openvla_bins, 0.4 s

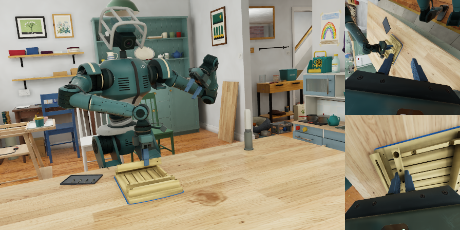R -110 193 1262, 7 98 16, 34 13 -93, 13. L 90 -108 1519, -51 81 -29, 63 58 52, 48. Base. Camera 447, -8 -98 -16

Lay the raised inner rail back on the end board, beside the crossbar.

129 135 129 128 128 128 0 128 128 128 128 128 128 111 128 128 128
